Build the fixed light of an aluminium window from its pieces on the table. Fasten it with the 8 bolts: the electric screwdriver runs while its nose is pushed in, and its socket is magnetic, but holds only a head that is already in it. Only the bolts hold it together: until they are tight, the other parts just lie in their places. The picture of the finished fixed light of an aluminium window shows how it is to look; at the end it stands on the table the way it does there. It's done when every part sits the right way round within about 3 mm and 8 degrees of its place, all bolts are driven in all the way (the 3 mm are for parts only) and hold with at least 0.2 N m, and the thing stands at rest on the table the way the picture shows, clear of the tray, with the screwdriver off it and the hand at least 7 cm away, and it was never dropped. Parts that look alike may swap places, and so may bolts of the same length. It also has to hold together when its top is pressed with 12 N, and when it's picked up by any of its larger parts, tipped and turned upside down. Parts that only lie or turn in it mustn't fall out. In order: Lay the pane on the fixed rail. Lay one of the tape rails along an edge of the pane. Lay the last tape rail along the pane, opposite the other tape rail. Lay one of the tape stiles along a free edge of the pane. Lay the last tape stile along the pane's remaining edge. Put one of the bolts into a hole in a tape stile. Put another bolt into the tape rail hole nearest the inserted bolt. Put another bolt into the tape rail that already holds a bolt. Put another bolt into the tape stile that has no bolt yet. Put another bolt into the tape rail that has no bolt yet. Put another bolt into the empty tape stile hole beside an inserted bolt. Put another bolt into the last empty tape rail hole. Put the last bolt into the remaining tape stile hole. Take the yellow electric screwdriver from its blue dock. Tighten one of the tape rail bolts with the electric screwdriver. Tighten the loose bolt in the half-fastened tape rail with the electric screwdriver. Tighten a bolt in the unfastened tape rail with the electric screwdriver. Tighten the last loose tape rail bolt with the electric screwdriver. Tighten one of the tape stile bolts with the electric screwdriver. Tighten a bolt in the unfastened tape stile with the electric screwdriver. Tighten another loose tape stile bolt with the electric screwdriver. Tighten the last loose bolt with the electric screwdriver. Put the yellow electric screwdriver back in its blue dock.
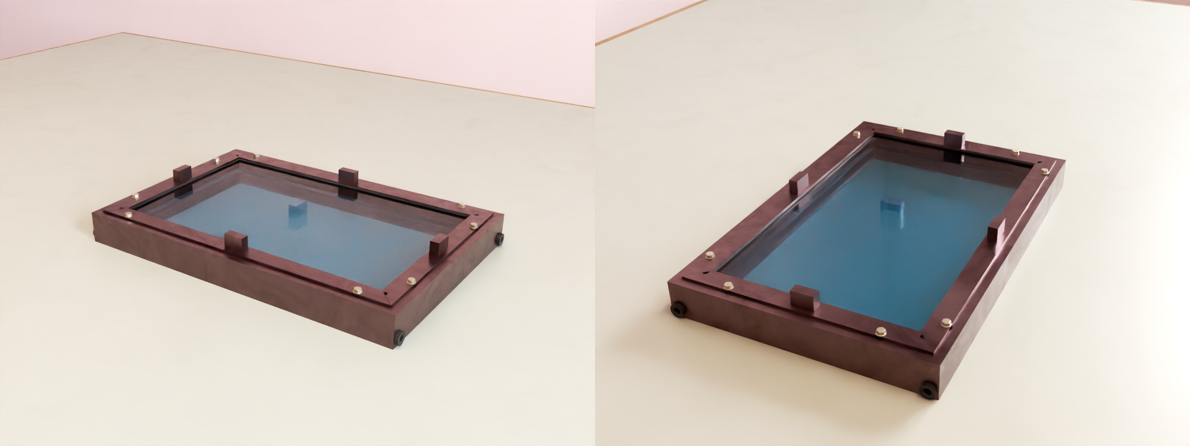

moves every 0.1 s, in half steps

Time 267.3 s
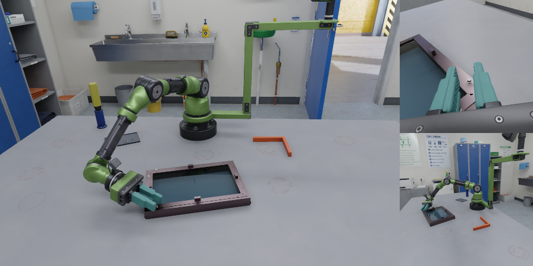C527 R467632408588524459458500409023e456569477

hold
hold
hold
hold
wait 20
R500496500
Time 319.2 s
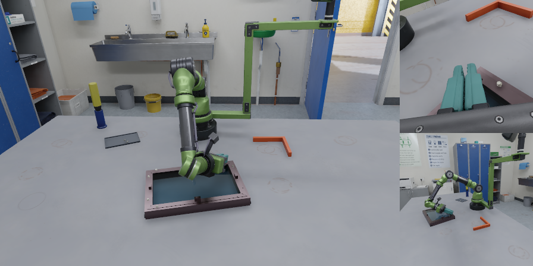C527 R518632467548537580586500448006e486554474

R498502498
hold
hold
hold
hold
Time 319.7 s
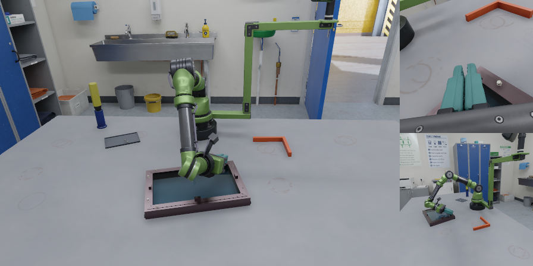C527 R518632467548537580586500448006e486554473

hold
hold
hold
hold
R500502500
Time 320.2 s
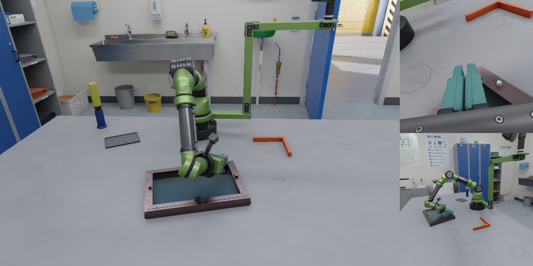C527 R518632467548537580586500448006e486554473

hold
R502502500
R502502500500500500517
hold
hold
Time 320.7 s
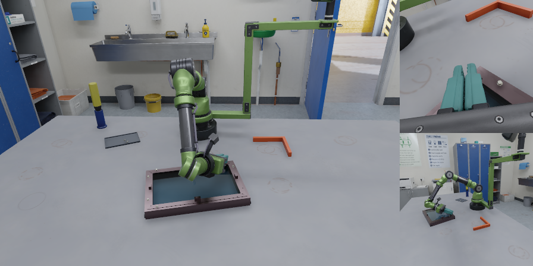C527 R518632467548536580586500448006e486554473

hold
hold
hold
hold
hold
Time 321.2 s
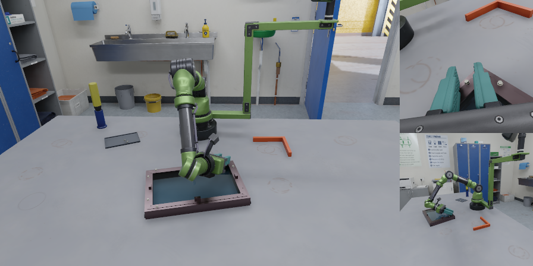C527 R518633467548537580586500448023e486554473

hold
hold
hold
hold
hold
